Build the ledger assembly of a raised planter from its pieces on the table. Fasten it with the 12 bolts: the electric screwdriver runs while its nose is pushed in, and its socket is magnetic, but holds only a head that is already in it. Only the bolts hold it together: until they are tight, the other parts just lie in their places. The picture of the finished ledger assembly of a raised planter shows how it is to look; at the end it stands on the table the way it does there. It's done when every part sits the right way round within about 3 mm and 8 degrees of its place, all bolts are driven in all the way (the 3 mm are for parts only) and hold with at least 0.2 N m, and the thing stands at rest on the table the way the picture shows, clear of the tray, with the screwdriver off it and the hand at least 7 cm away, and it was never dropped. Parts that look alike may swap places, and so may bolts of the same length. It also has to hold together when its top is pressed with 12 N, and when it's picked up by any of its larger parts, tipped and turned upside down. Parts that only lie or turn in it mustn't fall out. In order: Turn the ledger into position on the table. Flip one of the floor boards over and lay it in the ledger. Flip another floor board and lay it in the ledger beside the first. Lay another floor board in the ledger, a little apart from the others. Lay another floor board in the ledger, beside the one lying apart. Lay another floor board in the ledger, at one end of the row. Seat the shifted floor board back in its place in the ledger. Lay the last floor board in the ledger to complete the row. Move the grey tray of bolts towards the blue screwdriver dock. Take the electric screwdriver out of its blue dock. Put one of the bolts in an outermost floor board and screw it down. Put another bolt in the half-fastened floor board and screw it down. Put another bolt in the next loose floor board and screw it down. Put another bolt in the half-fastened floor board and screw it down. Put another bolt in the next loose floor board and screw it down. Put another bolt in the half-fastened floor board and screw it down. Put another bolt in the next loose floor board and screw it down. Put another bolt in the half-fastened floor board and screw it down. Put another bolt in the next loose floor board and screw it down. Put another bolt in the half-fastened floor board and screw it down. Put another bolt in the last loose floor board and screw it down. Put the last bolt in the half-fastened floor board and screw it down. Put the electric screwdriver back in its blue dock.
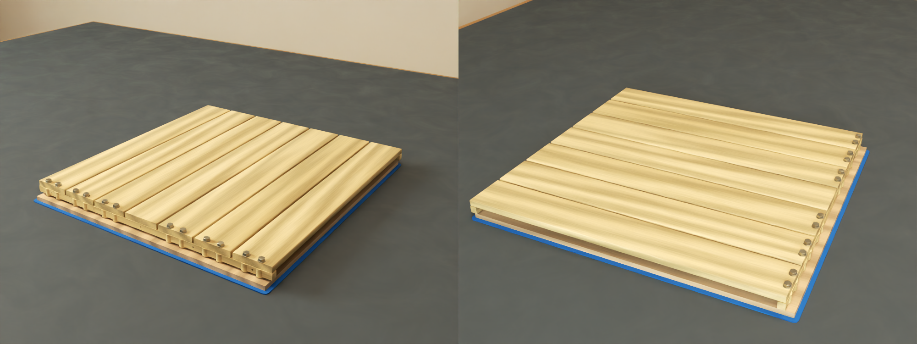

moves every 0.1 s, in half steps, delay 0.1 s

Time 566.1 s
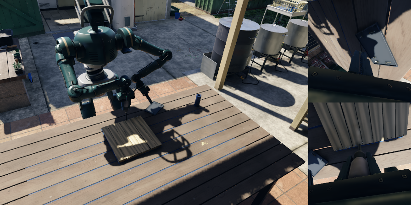C537 R468743546500600499413500450034e399695517 L509757583556574461480557580006e534691648

L453496475458446545500
L453496475458446545500
L453496475459444547500
L453496475462442547500
L453498475465442546500
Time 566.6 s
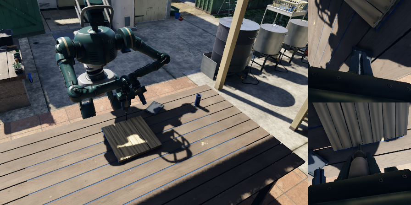C537 R468743546500600499413500450034e399695517 L496755576544580458425558532006e529699647

L454500476466442548500e479534490
L453502478468442549500
L452502476471440549500
L452502476473442546500
L459502480477448541500
